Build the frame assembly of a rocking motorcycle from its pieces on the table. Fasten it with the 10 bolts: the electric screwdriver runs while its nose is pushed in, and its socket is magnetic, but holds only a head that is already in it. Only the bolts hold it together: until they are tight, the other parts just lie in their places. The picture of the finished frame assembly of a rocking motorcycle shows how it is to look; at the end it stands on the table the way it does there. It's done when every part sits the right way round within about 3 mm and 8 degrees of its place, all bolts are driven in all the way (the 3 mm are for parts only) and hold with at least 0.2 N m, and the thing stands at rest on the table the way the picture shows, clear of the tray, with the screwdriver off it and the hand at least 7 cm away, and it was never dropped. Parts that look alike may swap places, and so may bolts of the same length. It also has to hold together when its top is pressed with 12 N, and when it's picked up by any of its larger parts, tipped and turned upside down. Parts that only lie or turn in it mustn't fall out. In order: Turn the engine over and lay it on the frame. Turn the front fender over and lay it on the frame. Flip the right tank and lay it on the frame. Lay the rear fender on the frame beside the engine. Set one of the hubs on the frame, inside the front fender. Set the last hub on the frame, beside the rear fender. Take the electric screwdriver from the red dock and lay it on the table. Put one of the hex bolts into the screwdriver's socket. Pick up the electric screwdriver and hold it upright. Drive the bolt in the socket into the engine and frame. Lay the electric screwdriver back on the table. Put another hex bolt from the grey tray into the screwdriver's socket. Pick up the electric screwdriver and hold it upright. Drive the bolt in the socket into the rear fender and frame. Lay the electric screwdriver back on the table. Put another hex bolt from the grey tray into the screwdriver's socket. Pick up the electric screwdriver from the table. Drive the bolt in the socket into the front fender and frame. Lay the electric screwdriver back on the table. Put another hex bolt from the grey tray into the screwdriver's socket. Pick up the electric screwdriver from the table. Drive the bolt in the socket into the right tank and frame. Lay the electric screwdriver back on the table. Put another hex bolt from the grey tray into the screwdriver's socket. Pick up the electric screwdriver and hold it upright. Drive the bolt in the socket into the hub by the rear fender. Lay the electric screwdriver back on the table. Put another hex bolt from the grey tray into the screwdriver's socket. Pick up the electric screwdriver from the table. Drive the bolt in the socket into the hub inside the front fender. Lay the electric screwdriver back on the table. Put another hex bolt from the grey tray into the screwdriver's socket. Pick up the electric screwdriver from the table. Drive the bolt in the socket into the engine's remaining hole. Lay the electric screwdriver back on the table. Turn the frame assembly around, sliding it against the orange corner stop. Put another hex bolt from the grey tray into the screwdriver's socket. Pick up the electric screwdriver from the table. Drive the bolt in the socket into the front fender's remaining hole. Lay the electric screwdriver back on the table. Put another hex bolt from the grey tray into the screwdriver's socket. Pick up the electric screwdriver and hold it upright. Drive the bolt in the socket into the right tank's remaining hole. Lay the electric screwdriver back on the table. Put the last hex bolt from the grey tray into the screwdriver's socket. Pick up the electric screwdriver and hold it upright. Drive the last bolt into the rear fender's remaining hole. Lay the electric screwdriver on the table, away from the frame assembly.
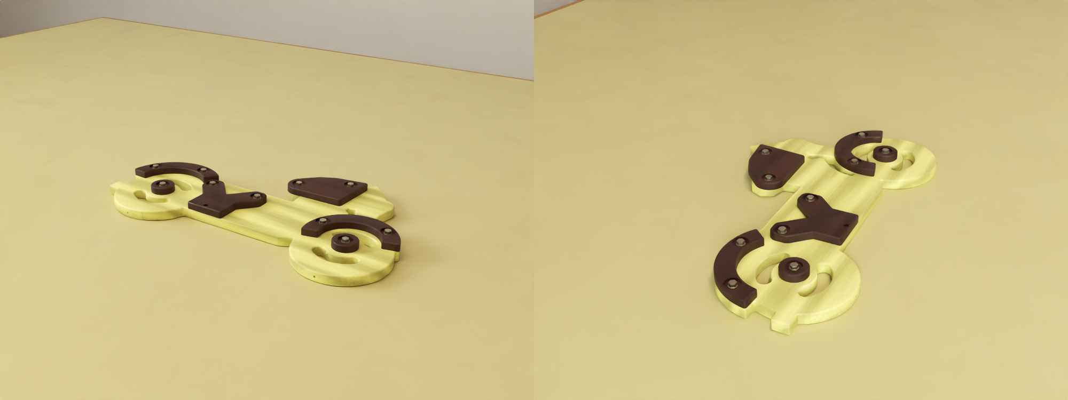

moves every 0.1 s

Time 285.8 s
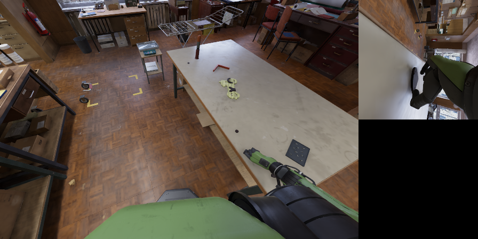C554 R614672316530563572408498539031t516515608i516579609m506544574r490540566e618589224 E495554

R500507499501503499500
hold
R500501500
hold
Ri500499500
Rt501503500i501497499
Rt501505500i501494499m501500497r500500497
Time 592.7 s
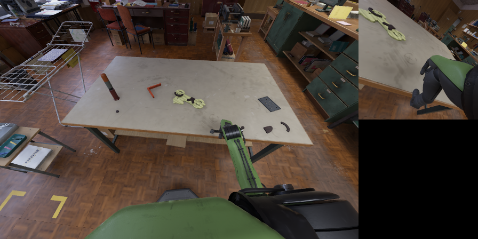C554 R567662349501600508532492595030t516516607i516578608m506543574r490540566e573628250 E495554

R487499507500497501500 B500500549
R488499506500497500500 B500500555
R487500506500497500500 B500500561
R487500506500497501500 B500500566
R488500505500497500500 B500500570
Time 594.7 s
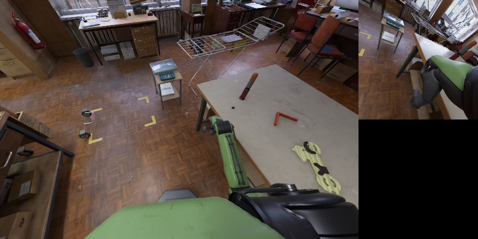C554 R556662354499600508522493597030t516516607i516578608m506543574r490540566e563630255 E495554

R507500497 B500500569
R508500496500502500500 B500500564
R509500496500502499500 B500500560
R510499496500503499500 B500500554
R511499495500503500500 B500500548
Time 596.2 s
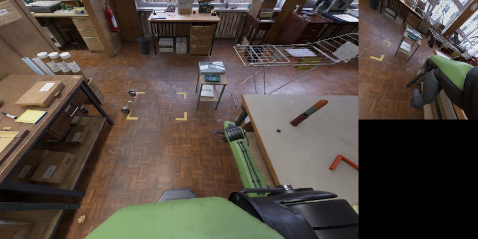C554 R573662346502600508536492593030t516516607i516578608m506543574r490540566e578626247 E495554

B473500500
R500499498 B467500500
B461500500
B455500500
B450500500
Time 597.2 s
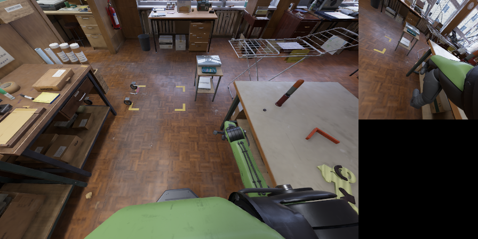C554 R573662346503600508537492593030t516516607i516578608m506543574r490540566e578626247 E495554

B427500500
B426500501
B424500501
B424500501
B424500500
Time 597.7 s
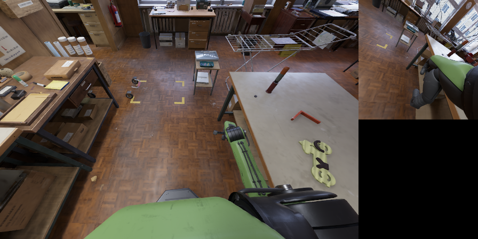C554 R573662346502600508537491593030t516516607i516578608m506543574r490540566e578626247 E495554

B424500500
B425500500
B427500500
B429500500
B431500501
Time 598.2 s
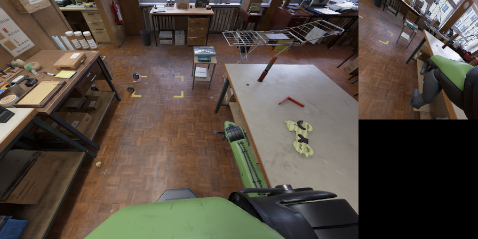C554 R573662346502600508537491593030t516516607i516578608m506543574r490540566e578626247 E495554

B435500501
B439500500
B443500500
B448500500
B453500500
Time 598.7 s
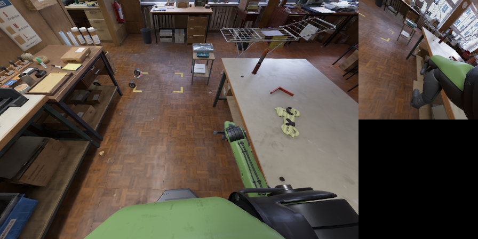C554 R573662346502600508537491593030t516516607i516578608m506543574r490540566e578626247 E495554

B458500500
B464500500
B470500500
B476500500
B483500501
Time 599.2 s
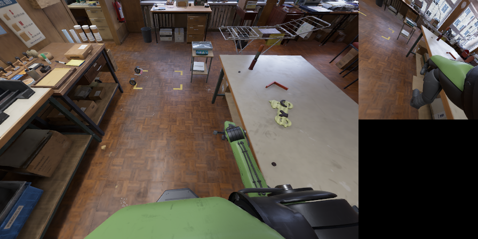C554 R573662346502600508537491593030t516516607i516578608m506543574r490540566e578626247 E495554

B490500501
B496500499
R502501500500501500500 B500500493
R507501497500502500500 B501500482
R514501491500504499500 B500500469
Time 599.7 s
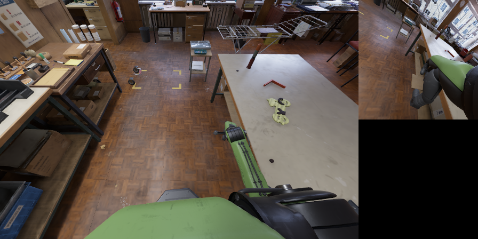C554 R574662345503600508538491592030t516516607i516578608m506543574r490540566e579626246 E495554

R520500487500505499500 B500500458
R522500485501506499500 B500500448
R520500486501506499500 B500500438
R518501487501505499500 B500500431
R516500488501504499500 B500500425
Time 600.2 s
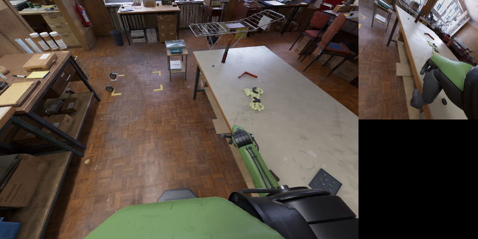C554 R584663338505600509546490588030t516516607i516578608m506543574r490540566e589621240 E495554

R513500490500504500500 B500500422
R510500493500503500500 B500500419
R506500495 B500500419
R503499497 B500500421
R500499500 B500500425
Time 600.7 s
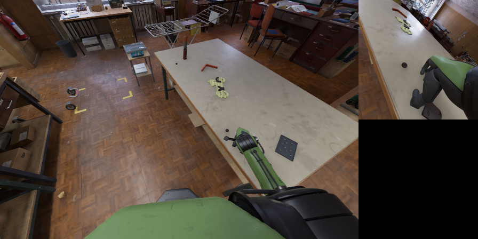C554 R589663335506599509550489586030t516516607i516578608m506543574r490540566e593618238 E495554

R496499504500499500500 B500500431
R492500507500498500500 B500500439
R489499509499497500500 B500500447
R486499511499496500500 B500500457
R483499512500496501500 B500500469
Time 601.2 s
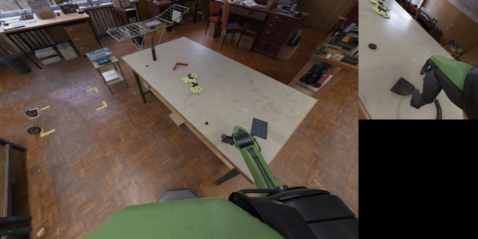C554 R584663339505600508546490588030t516516607i516578608m506543574r490540566e589621241 E495554

R481499514500495501500 B500500481
R479499515499494501500
R479499514499494501500
R483499510500495501500
R489499506
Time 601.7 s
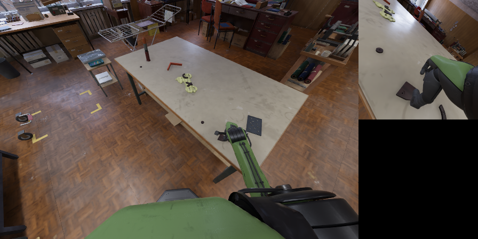C554 R575662345503600508538491592030t516516607i516578608m506543574r490540566e579626246 E495554

R494499503
hold
R499501500
hold
hold
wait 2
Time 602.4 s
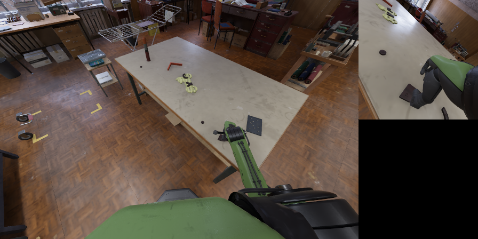C554 R573662346502600508537491592030t516516607i516578608m506543574r490540566e578626247 E495554

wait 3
R503501496499502500500
R507503489496504500500
R509507486495505500500
R506512490496505501500
R503513495497503501500
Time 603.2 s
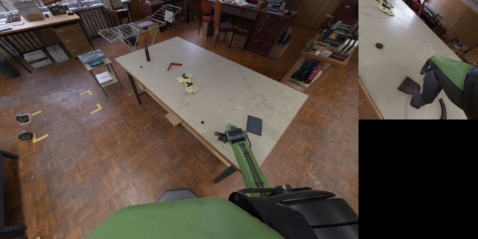C554 R576665341502600503543497590030t516516607i516578608m506543574r490540566e579626246 E495554

hold
hold
hold
hold
hold
hold
hold
R500500500
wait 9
R497506500500500501500
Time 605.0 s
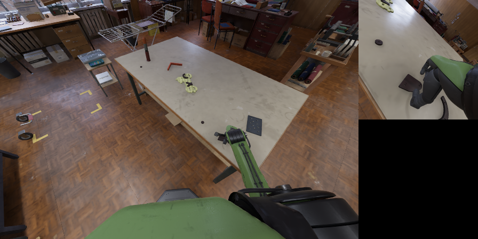C554 R576667341501600501544498590030t516516607i516578608m506543574r490540566e579626245 E495554

R493513501500499502500
R492517501500499502500
R495515501500499502500
R498510500
hold
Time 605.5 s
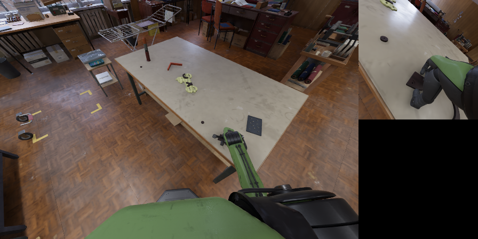C554 R574674341498600501543500590030t516516607i516578608m506543574r490540566e576627245 E495554

hold
Rt501501500i500498500
Rt501503500i501496499
Rt502511498i502488497m500500497r500501498
R501502500t502514497i502486496r500500497
Rt501500500i499500501m500500501r500500501
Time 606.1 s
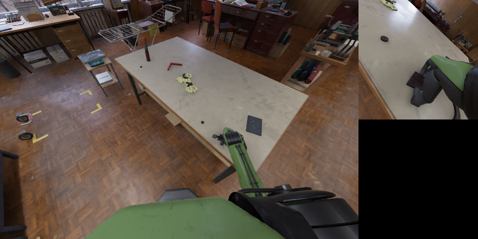C554 R573674341498600501543500590024t516519606i517573607m506543571r490540564e576627245 E495554

Rt500504499i500497500m500500501r500500501
Ri500496499m500500499r500501499
Rt500505499i501495499m500500497
Rt500505499i501494499m500500497r500500497
Rt500506499m500500498r500500498
Rt500507499i501493499m500500498r500500498
Ri501493498r500501498
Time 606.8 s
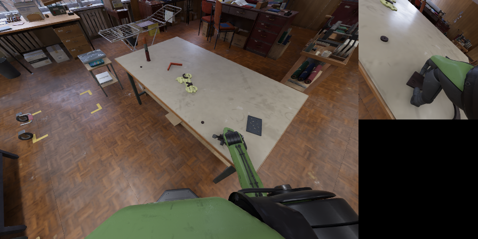C554 R573674341498600501543499590024t516519607i517573607m506543569r490541561e576627245 E495554

Rt500508498i501492498m500501498
Rt500509498i501491497
R500498499t500510498r500500499
R500493499i502490497m500500499
R501486499500500499500t501511497i502489496r500500499
R500481500501500498500t501512496m500500499r500501499
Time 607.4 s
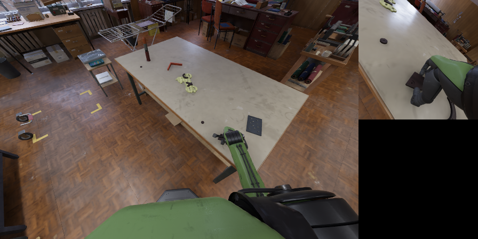C554 R573671341499600501543499590024t516520607i517573607m506544567r490542559e577627245 E495554

R500479500502499498500t501514496i502487496m500500499r500501499
R500479500503498498500m500500498r500501499
R500485500t500514496i502486495r500500499
Rt501515495i502485494r500500499
Rt501516495r500500499
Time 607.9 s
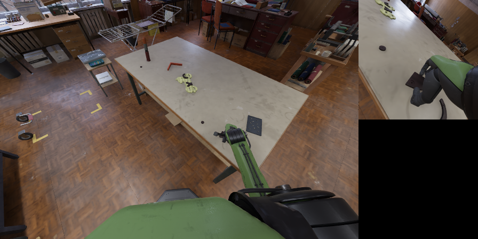C554 R573663341501600505541495591024t517520607i517573608m506544565r490543558e579626245 E495554

Ri503484493m500501499r500500499
Rt501517494
Rr500501499
Rm500500499
Ri502483493
hold
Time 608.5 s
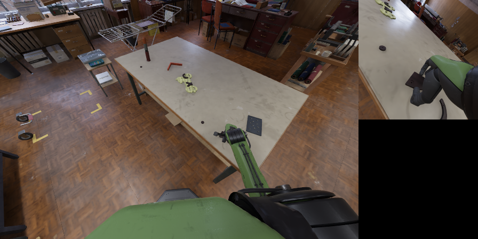C554 R573663341501600505541495591024t517520607i517573608m506545563r490544556e579626245 E495554

Rt500517494
hold
hold
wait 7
Rt499517494
hold
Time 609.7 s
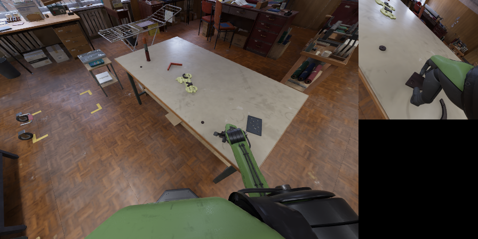C554 R573663341501600505541495591024t517520607i516573608m506545563r490544556e579626245 E495554

hold
Ri503483492
hold
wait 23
Rt500516495
hold
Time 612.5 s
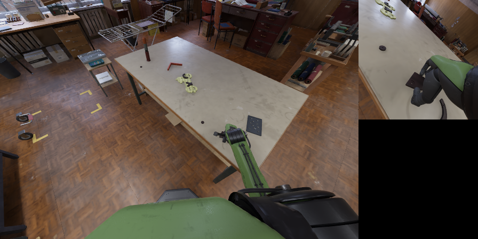C554 R573663341501600505541495591024t515520607i516573608m506545563r490544556e579626245 E495554

hold
hold
Rt501517494
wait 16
R502499500500501500500
R507497500500504500500
R512496500500507501500
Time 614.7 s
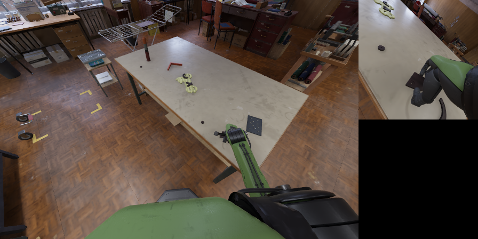C554 R575663341501600504543496590024t515520607i517573608m506545563r490544556e580626245 E495554

R517497501499510501500
R521499501498513501500
R523500500499515502500
R524499500499515501500
R524498500499515501500
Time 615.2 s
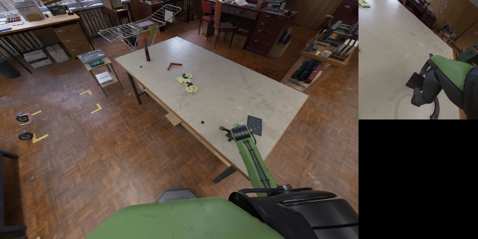C554 R585662341499600503563499578024t515520607i517573608m506545563r490544556e585623248 E495554

R523498500500514501500
R519498499500511500500
R514497499500508500500
R507498500
R503499500
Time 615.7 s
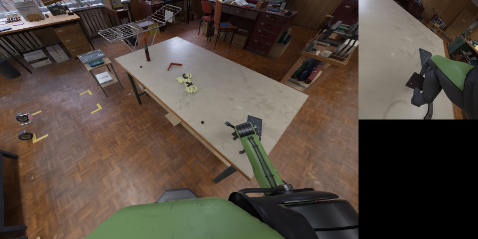C554 R593661341499600503575499566024t515520607i517573608m506545563r490544556e589621251 E495554

hold
R500499500500500500500
hold
R500500500
B500500502
R496500503500499500500 B500500514
R488499509500496501500 B500500532
